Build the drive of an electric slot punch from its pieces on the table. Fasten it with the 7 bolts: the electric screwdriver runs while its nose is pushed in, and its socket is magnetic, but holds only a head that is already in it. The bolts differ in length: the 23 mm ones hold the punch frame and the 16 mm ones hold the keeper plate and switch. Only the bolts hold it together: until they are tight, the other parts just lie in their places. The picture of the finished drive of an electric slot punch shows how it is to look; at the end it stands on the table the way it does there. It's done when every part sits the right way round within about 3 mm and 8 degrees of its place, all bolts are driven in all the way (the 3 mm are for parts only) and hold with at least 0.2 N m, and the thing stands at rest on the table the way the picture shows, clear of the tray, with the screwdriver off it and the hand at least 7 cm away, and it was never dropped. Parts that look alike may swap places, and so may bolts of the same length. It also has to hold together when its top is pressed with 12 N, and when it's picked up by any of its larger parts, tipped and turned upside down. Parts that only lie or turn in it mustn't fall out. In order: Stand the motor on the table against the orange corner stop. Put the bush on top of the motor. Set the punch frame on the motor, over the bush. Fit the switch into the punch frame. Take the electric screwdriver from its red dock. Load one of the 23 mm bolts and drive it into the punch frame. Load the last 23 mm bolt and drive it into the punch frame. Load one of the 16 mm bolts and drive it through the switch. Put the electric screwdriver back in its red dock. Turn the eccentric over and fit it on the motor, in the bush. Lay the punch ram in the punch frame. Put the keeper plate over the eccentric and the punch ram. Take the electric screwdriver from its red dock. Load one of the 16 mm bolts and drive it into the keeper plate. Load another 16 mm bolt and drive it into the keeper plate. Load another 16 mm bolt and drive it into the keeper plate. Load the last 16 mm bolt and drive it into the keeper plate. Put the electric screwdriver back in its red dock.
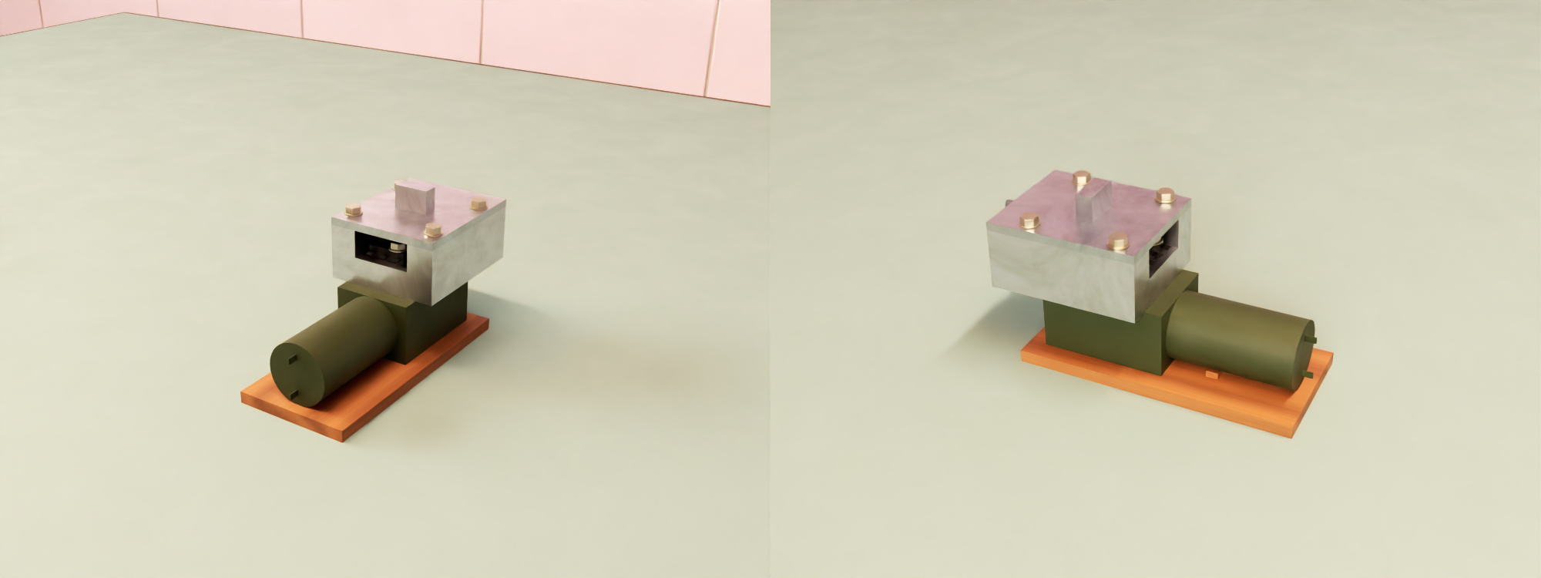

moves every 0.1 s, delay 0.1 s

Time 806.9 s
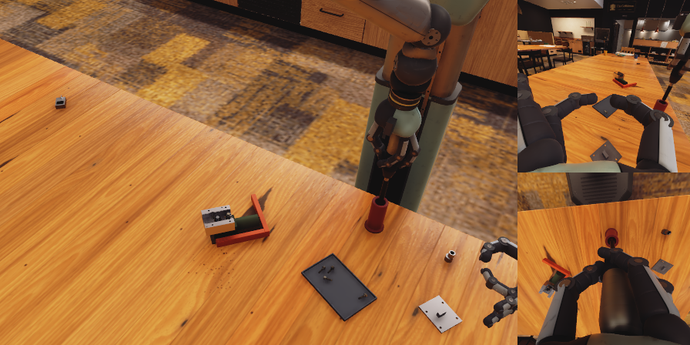C544 R572673446496600505584506446025t500494644i523501646m500537645r477500645e511567455 L602676376403500522522500597016t500518629i523398629m500484631r477399631e683623419

R499512503
R499517502
R500518501
R500520502
R499520502e504512499
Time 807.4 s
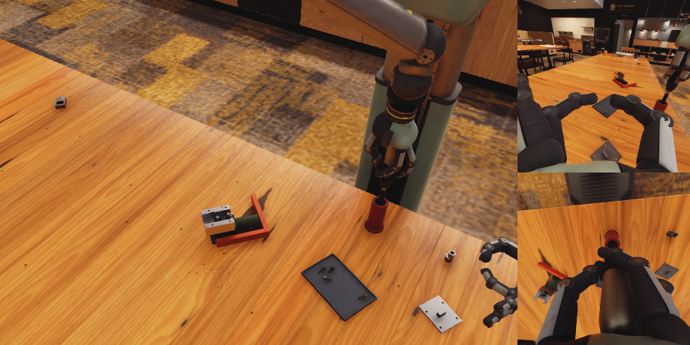C544 R572683447496600505584506446025t500494644i523501646m500537645r477500645e513574455 L602676376403500522522500597016t500518629i523398629m500484631r477399631e683623419

R500520501
R500519501
R500517501
R501511501499500499500
R500505501e499510502
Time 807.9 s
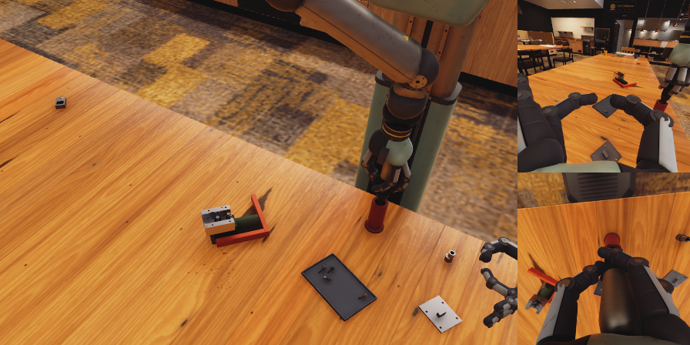C544 R572694447496600505584506446025t500494644i523501646m500537645r477500645e515581455 L602676376403500522522500597016t500518629i523398629m500484631r477399631e684624419

hold
R500499502
hold
hold
hold
hold
